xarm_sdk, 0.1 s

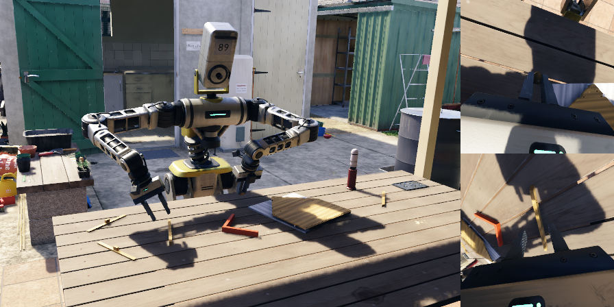R 418 -352 80, 18 41 -89, -26 -86 -44, 45. L 296 28 75, -40 -2 -91, -5 100 0, 15. Base. Camera 1764 -756 666, -87 43 -25, 44 90 3
right.set_servo_cartesian([417.7, -351.9, 80.1, -153.5, -2.9, -18.4])
right.set_gripper_position(345)
left.set_servo_cartesian([296.3, 28.3, 75.1, -180.0, -23.8, -177.4])
left.set_gripper_position(118)
base.move(0.0, 0.0, 0.0)

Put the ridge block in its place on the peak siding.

right.set_servo_cartesian([417.6, -351.8, 80.3, -153.6, -2.9, -18.4])
left.set_servo_cartesian([294.0, 69.2, 93.0, -180.2, -23.9, -174.5])
left.set_gripper_position(1)
base.move(-0.2, 0.0, 0.0)
